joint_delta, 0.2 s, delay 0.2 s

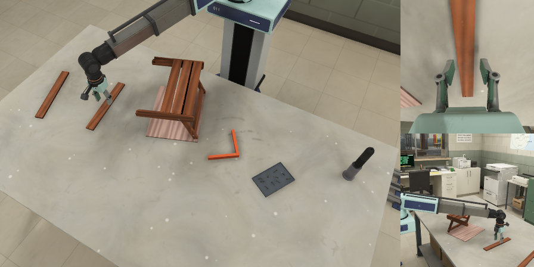R joints 24 80 169 174 -1 -80 -32, 774 -321 42, 0 0 -100, 15 -99 0, 50. Torso joints 675. Base. Camera 1374 528 1177, -48 -27 -83, -49 87 0

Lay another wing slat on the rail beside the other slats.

R499495500500498507502500 B500500500
